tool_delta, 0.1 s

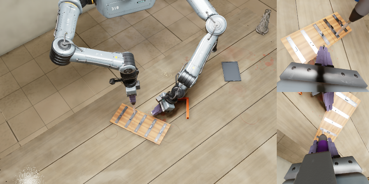R -127 1391 959, 1 100 0, 11 0 -99, 34. L -13 1501 926, -62 77 -13, -27 -5 96, 2. Base. Camera 1563, -6 81 58, 100 7 0

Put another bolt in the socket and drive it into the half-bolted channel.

R500500500500500500466 L504497522500502509498 B500500500
